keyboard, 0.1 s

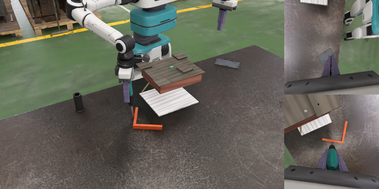R -68 674 896, 0 100 0, -6 0 -100, 27. L 459 558 1423, 0 100 0, -67 0 74, 2. Base. Camera 802, 0 59 81, 100 0 0

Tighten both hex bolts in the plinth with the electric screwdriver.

R> x2 L> x2
